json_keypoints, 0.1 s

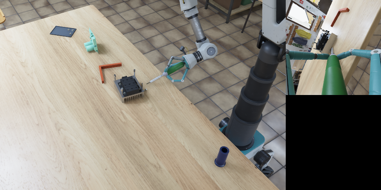R 349 -360 44, 92 -20 -35, -34 9 -94, 21, tips 0 -17 165, 14 9 165, -15 9 165. Base. Camera 1101 589 1141, -39 -58 -72, -84 54 1
{"arm": {"points": [238.5, -336.2, 85.9, 355.5, -361.6, 63.4, 341.6, -358.1, 24.8], "thumb": [0.0, -17.3, 165.1], "index": [13.8, 8.7, 165.0], "middle": [-14.8, 8.9, 165.2]}, "base": [0.0, 0.0, 0.000]}

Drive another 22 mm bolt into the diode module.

{"arm": {"points": [247.5, -338.9, 114.5, 358.5, -363.5, 73.8, 347.5, -360.1, 50.3], "thumb": [0.0, -2.5, 158.0], "index": [-6.1, -3.4, 150.0], "middle": [7.2, -3.3, 148.2]}, "base": [0.1, -0.1, 0.000]}
